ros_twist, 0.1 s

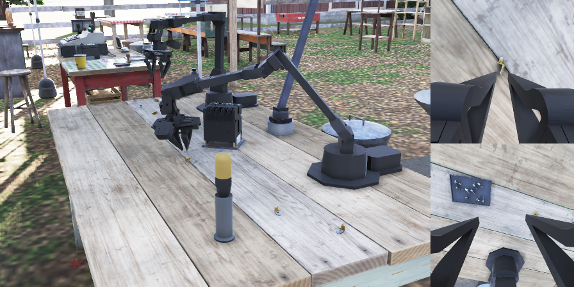R 388 -351 210, 4 0 -100, 35 -94 1, 66. L 457 158 53, -26 -14 -96, -74 67 10, 16. Camera 897 1484 525, -36 -88 -31, -92 39 -2

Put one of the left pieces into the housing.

right_twist: {linear: {x: 0.000, y: 0.000, z: 0.000}, angular: {x: 0.00, y: 0.00, z: 0.00}}
right_gripper: {position: 0.066}
left_twist: {linear: {x: -0.014, y: -0.035, z: 0.017}, angular: {x: 0.63, y: -0.08, z: 1.33}}
left_gripper: {position: 0.011}
